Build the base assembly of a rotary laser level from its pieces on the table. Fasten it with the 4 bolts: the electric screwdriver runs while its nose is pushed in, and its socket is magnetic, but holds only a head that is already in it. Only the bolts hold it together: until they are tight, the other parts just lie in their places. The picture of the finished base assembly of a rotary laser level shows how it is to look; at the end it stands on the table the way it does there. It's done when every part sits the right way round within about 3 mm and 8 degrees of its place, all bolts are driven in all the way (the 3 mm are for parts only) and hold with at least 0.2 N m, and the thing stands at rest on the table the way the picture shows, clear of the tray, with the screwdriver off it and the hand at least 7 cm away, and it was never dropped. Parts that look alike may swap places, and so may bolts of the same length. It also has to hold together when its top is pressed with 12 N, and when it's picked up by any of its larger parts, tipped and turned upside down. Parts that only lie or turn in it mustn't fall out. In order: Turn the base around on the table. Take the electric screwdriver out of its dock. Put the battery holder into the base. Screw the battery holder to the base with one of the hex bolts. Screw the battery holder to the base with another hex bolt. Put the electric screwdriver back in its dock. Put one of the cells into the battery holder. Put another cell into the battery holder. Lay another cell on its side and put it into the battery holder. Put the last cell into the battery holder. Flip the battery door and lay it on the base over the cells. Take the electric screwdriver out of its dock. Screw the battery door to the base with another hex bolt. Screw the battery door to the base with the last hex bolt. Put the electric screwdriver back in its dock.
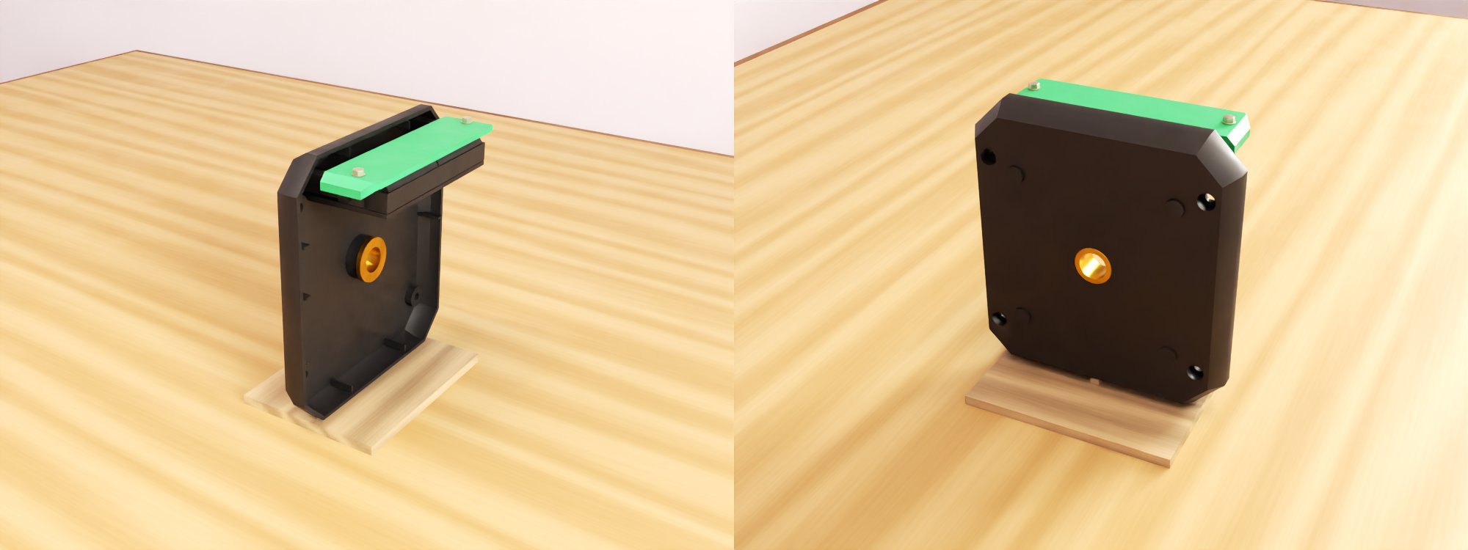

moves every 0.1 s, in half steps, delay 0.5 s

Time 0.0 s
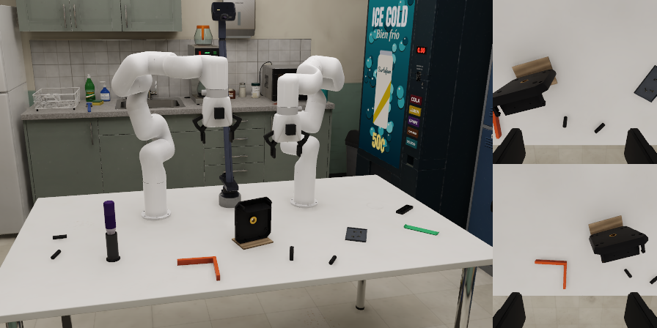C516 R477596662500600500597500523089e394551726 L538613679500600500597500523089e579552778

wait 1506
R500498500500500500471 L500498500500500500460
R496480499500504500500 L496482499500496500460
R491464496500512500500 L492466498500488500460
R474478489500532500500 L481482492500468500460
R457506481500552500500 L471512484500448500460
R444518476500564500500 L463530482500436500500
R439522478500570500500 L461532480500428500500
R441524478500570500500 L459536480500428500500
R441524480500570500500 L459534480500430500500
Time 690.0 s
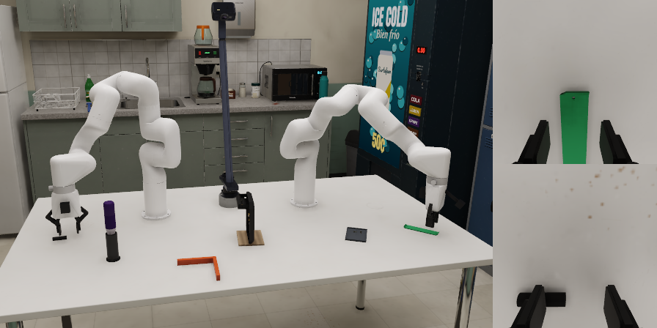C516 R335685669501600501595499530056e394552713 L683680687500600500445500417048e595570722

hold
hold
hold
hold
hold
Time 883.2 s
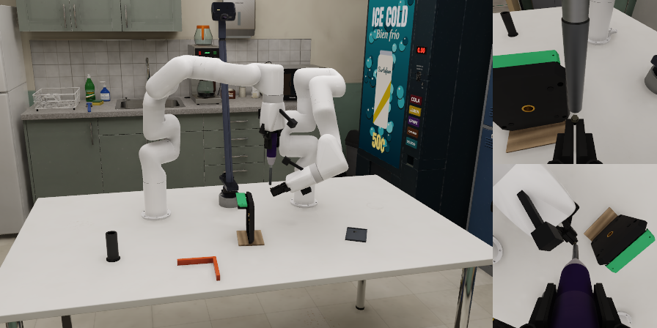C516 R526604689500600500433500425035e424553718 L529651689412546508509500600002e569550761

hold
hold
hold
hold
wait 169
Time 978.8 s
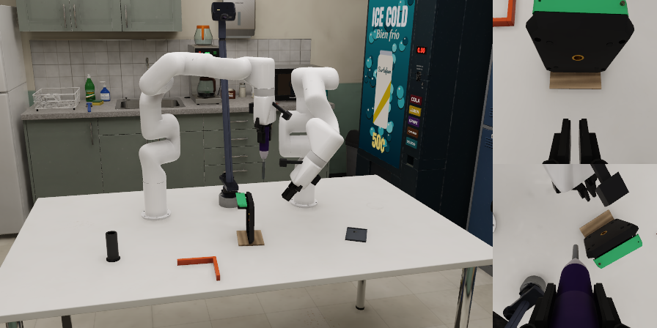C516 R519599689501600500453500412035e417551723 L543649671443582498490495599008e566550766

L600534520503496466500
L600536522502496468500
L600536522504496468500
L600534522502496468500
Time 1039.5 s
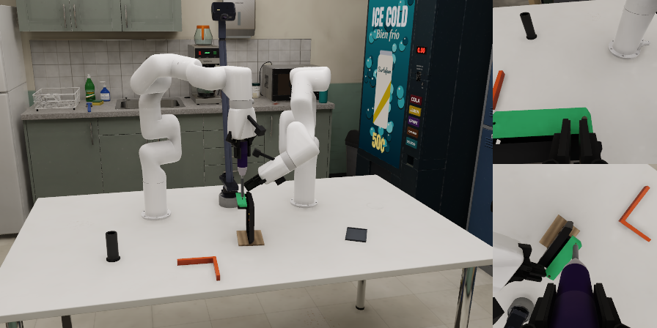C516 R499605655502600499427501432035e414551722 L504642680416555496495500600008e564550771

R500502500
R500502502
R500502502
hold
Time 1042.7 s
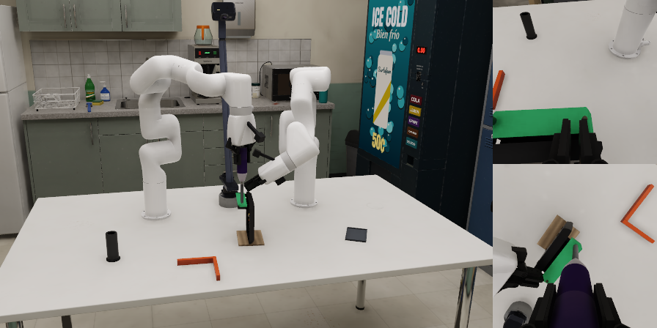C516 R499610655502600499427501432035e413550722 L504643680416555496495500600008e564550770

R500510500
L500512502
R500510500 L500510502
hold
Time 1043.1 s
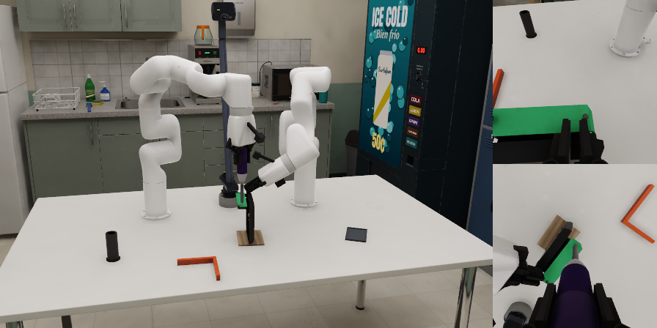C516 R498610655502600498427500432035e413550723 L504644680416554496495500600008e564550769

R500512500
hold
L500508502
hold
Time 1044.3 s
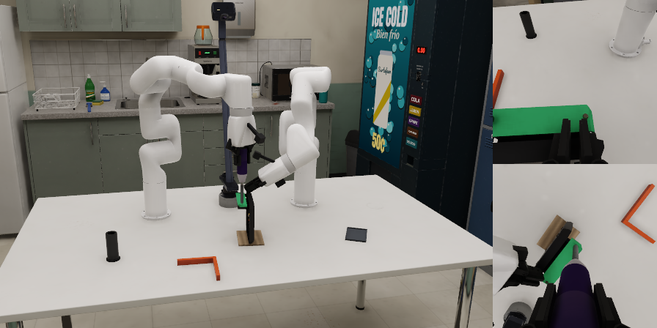C516 R499611655502600499427501432035e413550722 L504644680416554496495500600008e564550769

hold
hold
hold
hold
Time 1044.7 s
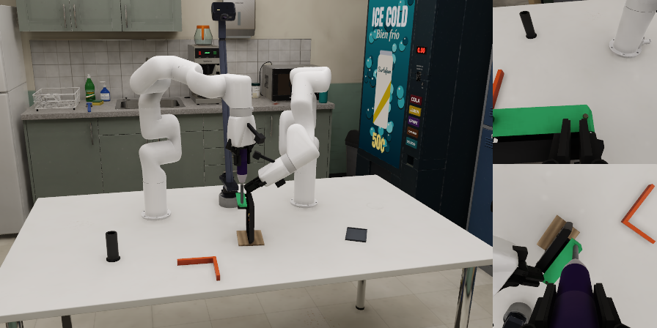C516 R499611655502600498427500432035e413550723 L504644680416554496495500600008e564550769

hold
R500512500
hold
L500508502
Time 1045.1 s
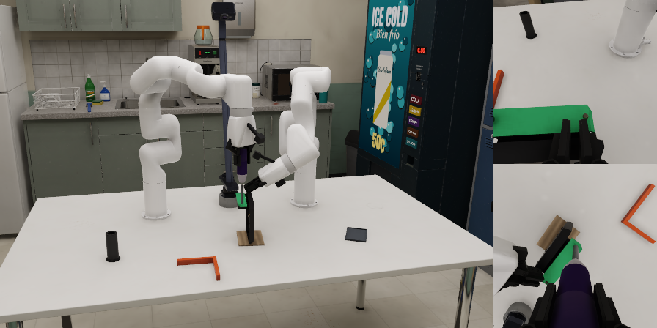C516 R499611655502600498427500432035e413550722 L504644680416554496495500600008e564550769

hold
L500510502
hold
hold
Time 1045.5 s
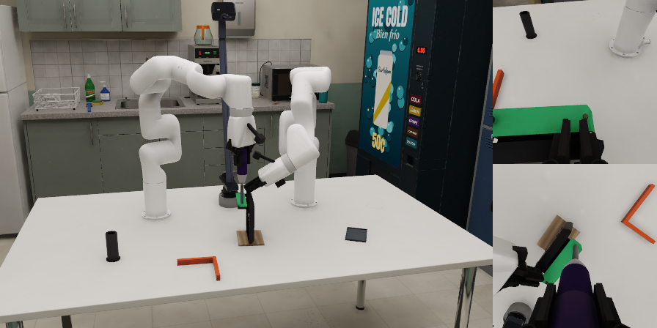C516 R499611655502600499427501432035e413550722 L504644680416554496495500600008e564550769

hold
hold
hold
R500512502
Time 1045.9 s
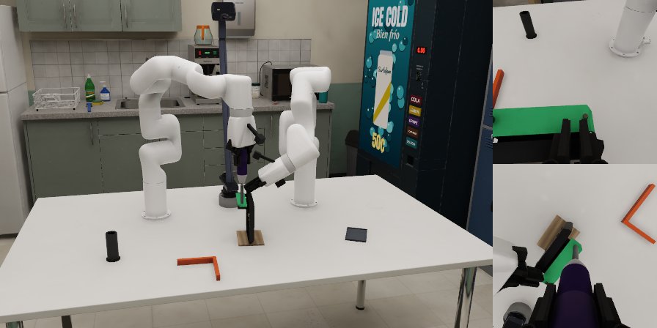C516 R499611655502600499427501432035e413550722 L504644680416554496495500600008e564550769

hold
hold
hold
R500510500
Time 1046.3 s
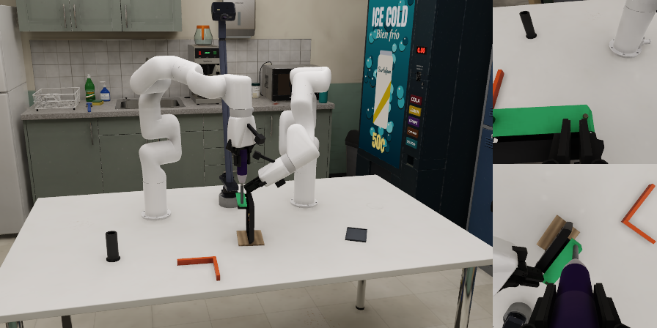C516 R499611655502600499427501432035e413550722 L504644680416554496495500600008e564550769

hold
hold
hold
hold
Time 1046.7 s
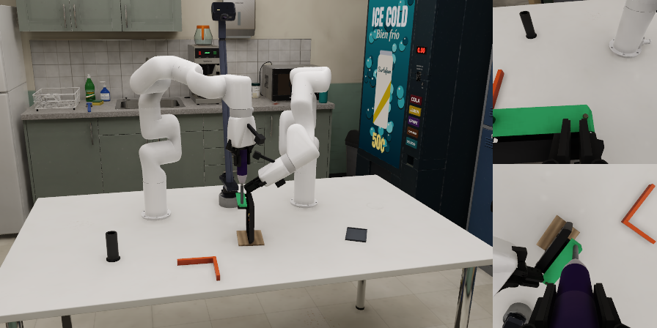C516 R499612655502600498427500432035e413550723 L504644680416554496495500600008e564550769

hold
Le509500494
hold
hold
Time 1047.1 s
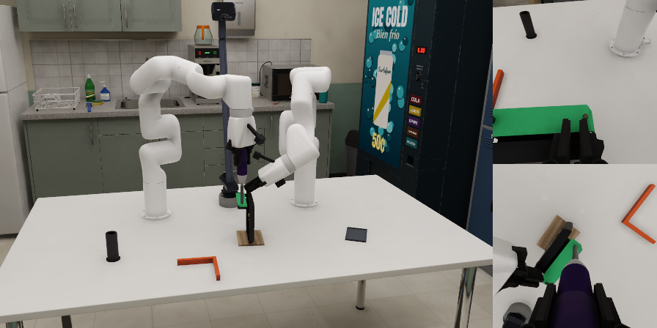C516 R499612655502600498427500432035e413550722 L504644680416554496495500600008e564550769

hold
hold
hold
hold
hold
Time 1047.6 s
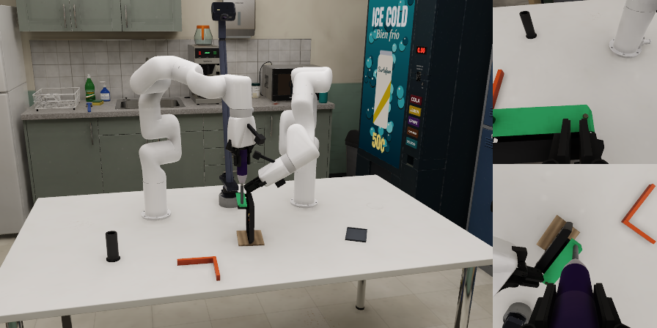C516 R499612655502600498427501432035e413550722 L504644680416554496495500600008e565550769

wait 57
R500506502
R500502502
R500496500
R500494500
R500486500
R500478500 L500508502
R502472500 L500504502
R500480500 L500500502
R500480498 L500492502
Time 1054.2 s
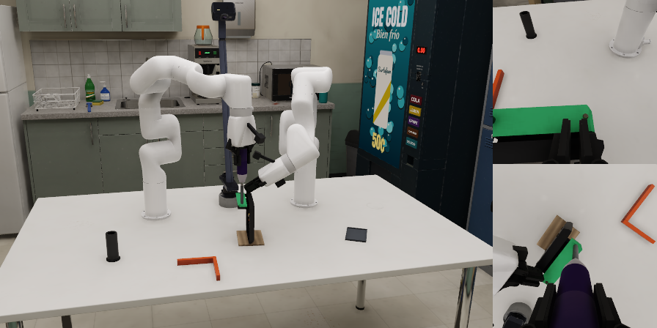C516 R499611655502600498427500432035e413550723 L504644680416554496495500600008e565550769

R496478497 L502480502500500498540
R477478493500506500500 L506460499505498497500
R454478487500514500500 L516448499509492494500
R427486477500522500500 L539456500521484486500
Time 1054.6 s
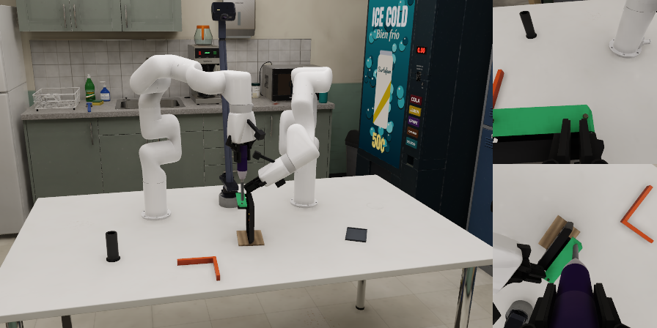C516 R499607655503600499427501432035e413550722 L504644680416554496495500600008e565550769

R413502476502526500500 L558478504533476478500
R401510474502528500500 L571488504536472475500
R397510473500528500500 L573490504536470473500
R397514473500528500500 L573490504534466472500
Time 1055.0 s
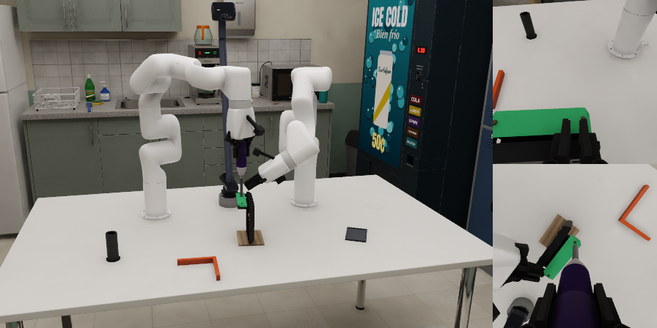C516 R497604655502600499426501433035e413550723 L505640681417555496495499600009e565551773

R399514474500528502500 L571490504532466472500
R403512474500528502500 L571492502530464471500
R402510472500528502500 L573492502530462471500
R402512472500528500500 L573490502526460471500
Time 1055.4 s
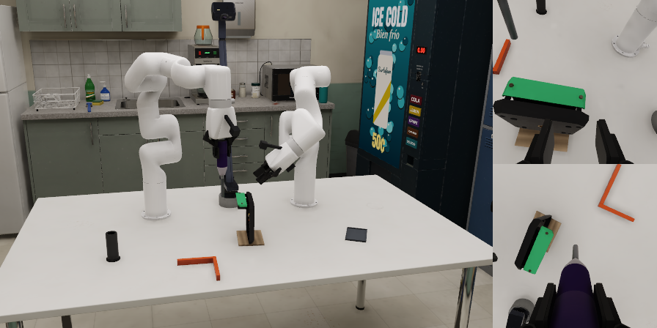C516 R478603650502600499414501448035e407550730 L516633681426567496477481595045e564552782

R401512474500528500500 L573488504524460470500
R401514476502528500500 L571488504522458472500
R403514476500528500500 L569490504520458473500
R399514475500528502500 L569490504518456471500
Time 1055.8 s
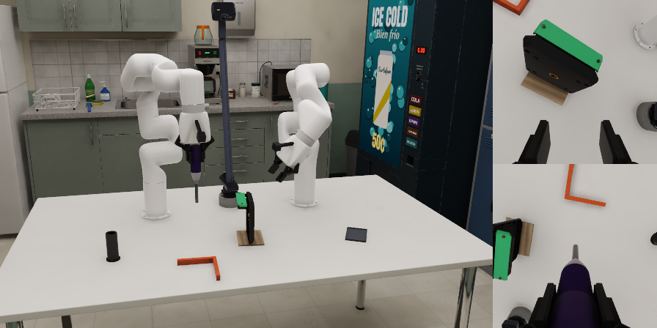C516 R454607643501600498405501470035e401551738 L534631682445583496444466576048e560554788

R401512476500528502500 L568492506516456471500e470504496
R405510475500528500500 L566492505512458472500
R406510473500528500500 L564492505509460473500
R409510474500526502500 L556492503507464477500
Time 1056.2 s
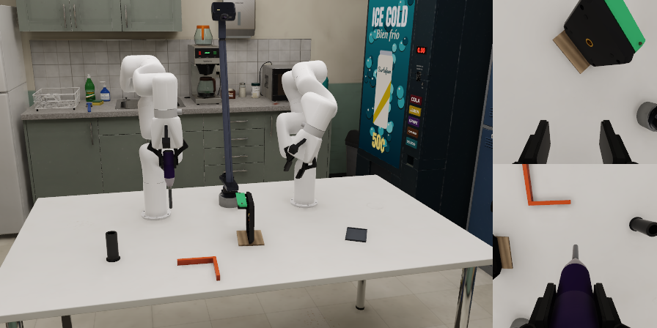C516 R435610638501600499401501488035e401552740 L548629683461592497420468551048e557555789

R409510474500526502500 L551490502504468480500
R423512478500522500500 L538492502503476484500
R435514481500518500500 L530494502503480486500
R461522490500512500500 L516498501502490492500
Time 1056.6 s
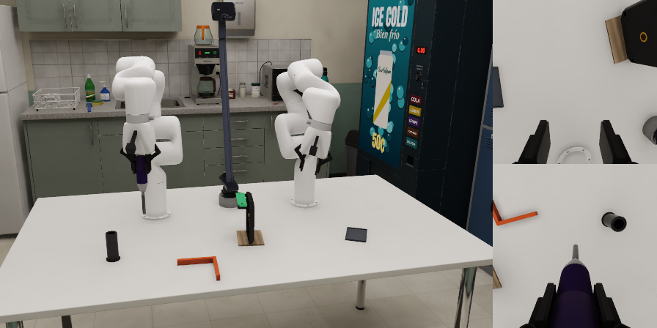C516 R413613633501600499401501510035e401552740 L563627684482598499403483518048e551556789

R484530497
R496522499
hold
R500496500
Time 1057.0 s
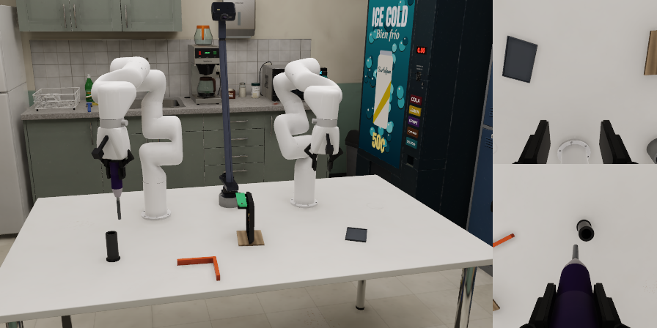C516 R392617627500600499405500531035e402551733 L575625685498600500400498492048e547556787

hold
hold
hold
hold
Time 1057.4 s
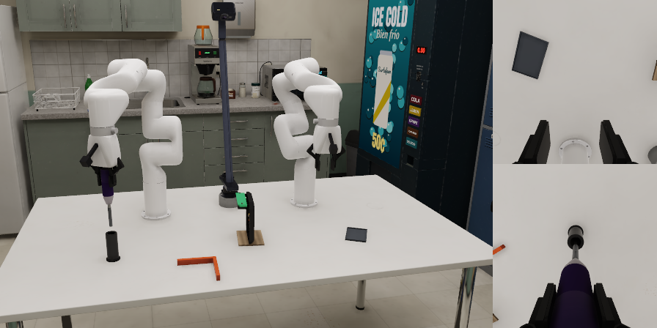C516 R388622626500600499406500534035e402550732 L576625685500600500401500489048e547556787

hold
hold
hold
hold
hold
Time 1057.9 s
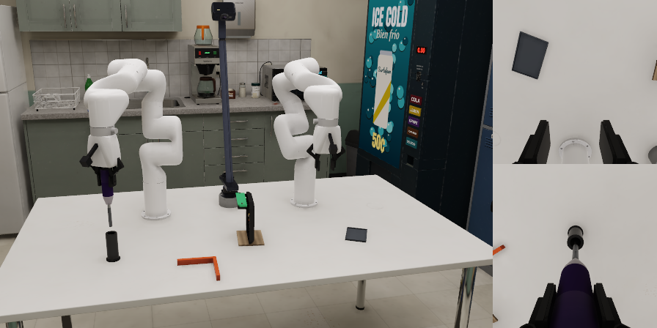C516 R388622626500600499406500534035e402550733 L576625685500600500401500489048e547556787

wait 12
R500510500
R500530498
R502552500
R500562500
R500564498
R498566500498502500500
R498560500
R498550502
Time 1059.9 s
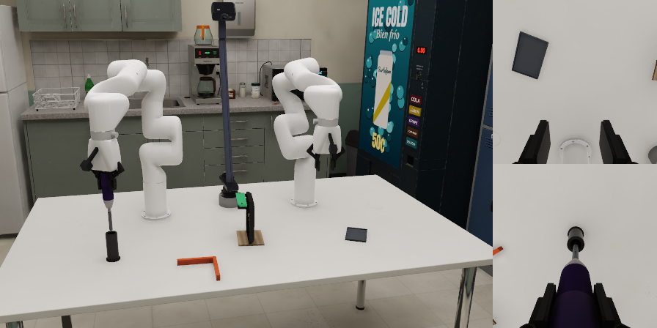C516 R388626626500600499406500534035e402550732 L576625685500600500401500489048e547556787

R502538502
R502528502
R500518500
R500510500
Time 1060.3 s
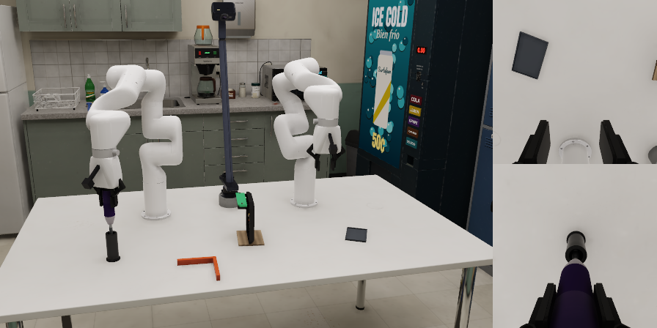C516 R388641626500600499406501535035e402550729 L576625685500600500401500489048e547556787

R500504500
hold
R500500498
hold
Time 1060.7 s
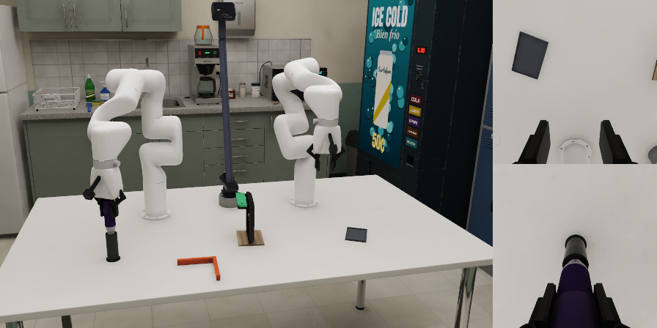C516 R388649626500600498406501535035e402550726 L576625685500600500401500489048e547556787

hold
hold
hold
hold
hold
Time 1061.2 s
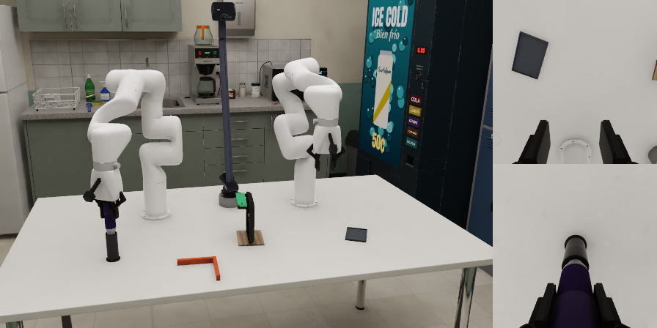C516 R388650626500600499406501535035e402550725 L576625685500600500401500489048e547556787

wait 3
R500502498498500502525
hold
hold
R500504502
hold
hold
R500494500
R500478500502498498500
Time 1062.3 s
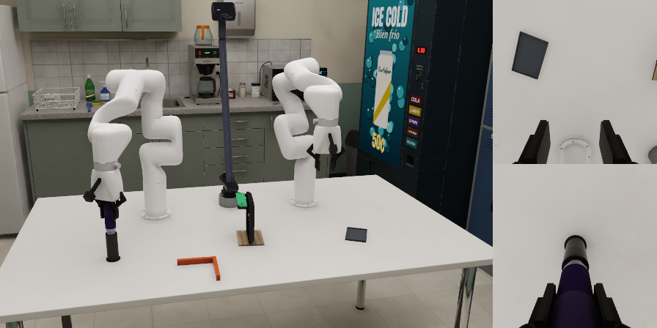C516 R388650625499600498406500535043e403550725 L576625685500600500401500489048e547556787

R500456498
R500444498502500500500
R502440500
R502448502504500501500
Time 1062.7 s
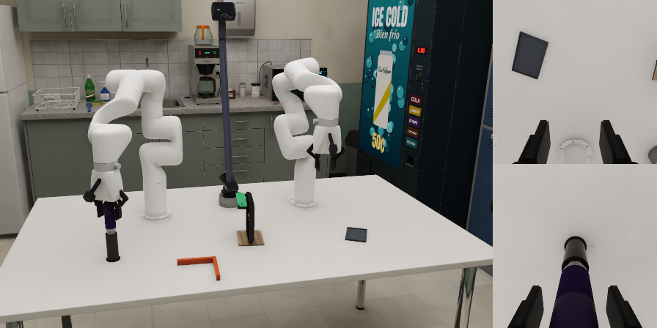C516 R388651626499600498406500535061e402550725 L576625685500600500401500489048e547556787

R500458502
R500478500
R500494500
hold
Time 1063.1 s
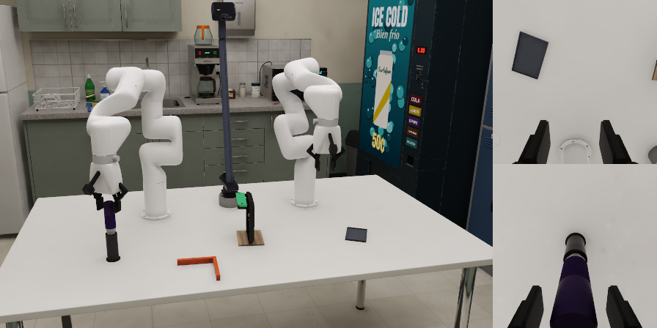C516 R388643626500600499406500534061e402550728 L576625685500600500401500489048e547556787

hold
hold
hold
hold
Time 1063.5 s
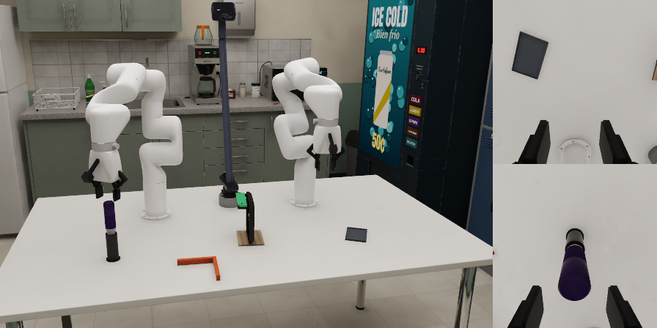C516 R388634626499600500406499534061e402550730 L576625685500600500401500489048e547556787

hold
hold
hold
hold
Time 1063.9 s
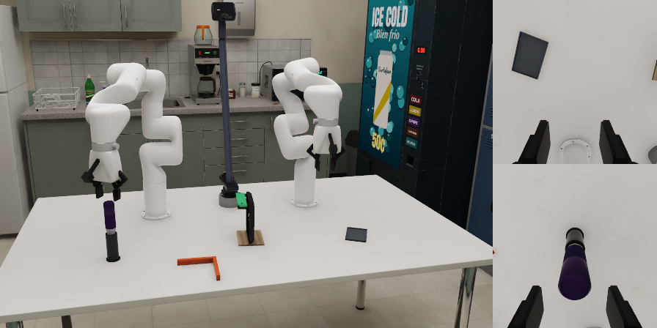C516 R388634626499600500406499534061e402550730 L576625685500600500401500489048e547556787

hold
hold
hold
hold
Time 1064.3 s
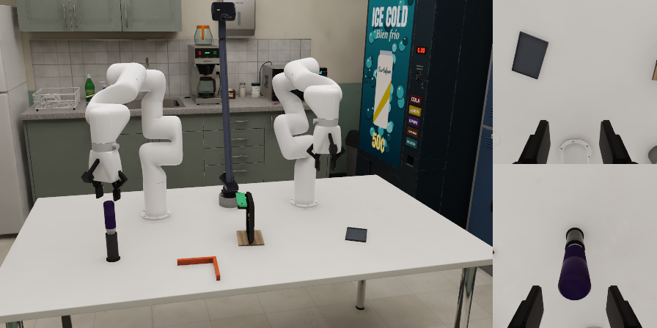C516 R388634626499600500406499534061e402550730 L576625685500600500401500489048e547556787

done
